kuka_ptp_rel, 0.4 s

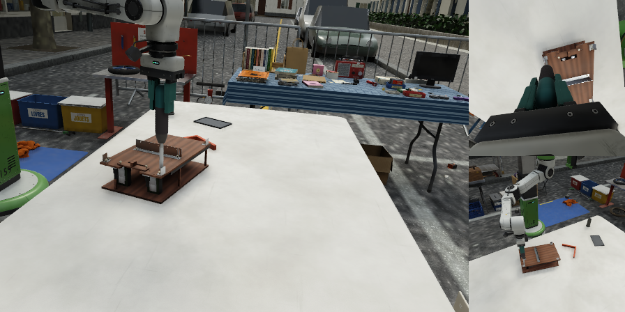R joints 75 78 -86 55 -101 88 88, 773 -426 1023, -2 1 -100, -95 31 2, 32. Torso joints 547. Base. Camera 1051 -1332 1266, -9 93 -36, 99 12 7

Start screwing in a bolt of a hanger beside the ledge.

PTP_REL {A1 2.07, A2 -0.08, A3 -0.06, A4 3.90, A5 -0.49, A6 -1.04, A7 1.74}
GRIP(0.0)
